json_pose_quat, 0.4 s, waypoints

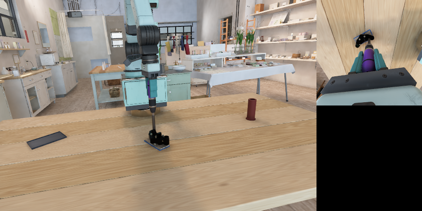R 396 -13 212, 0 0 -100, -99 -16 0, 30. Camera 1149 -133 392, -94 18 -29, 20 98 -6
{"arm": {"position": [0.396, -0.013, 0.212], "rotation": [0.000, 0.761, -0.649, 0.000], "gripper": 0.030}}

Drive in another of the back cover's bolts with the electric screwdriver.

{"arm": {"position": [0.396, -0.014, 0.218], "rotation": [0.000, 0.762, -0.648, -0.001], "gripper": 0.000}}
